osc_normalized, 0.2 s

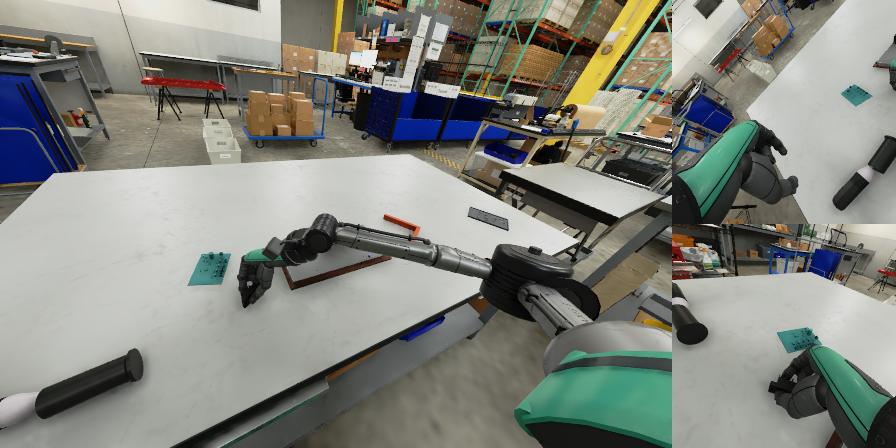R 525 -64 17, -21 37 -90, 87 50 0, 0, tips 14 37 123, 17 59 125, 7 45 62, -10 43 56, -21 42 51. L 503 324 287, 0 0 -100, -96 27 0, 21, tips 15 -22 124, 15 -72 126, 6 -44 74, -10 -41 66, -22 -39 59. Base. Head -28 22. Camera 197 -44 438, 69 -44 -58, -46 -88 12

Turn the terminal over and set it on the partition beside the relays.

[0.000, 0.000, 0.000, 0.000, 0.000, 0.000, 0.96, 0.000, -0.013, 0.001, -0.001, 0.011, 0.000, 0.000, 0.000, 0.000, 0.000, 0.000, 0.000, 0.000, 0.000, 0.000, 0.000, 0.000, 0.000, 0.000, 0.000, 0.000, 0.57, 0.000, 0.000, 0.000, 0.000, 0.000, 0.000, 0.000, 0.000, 0.000, 0.000, 0.000, 0.000, 0.000, 0.000, 0.000, 0.000, 0.000, 0.000, 0.000, 0.000]
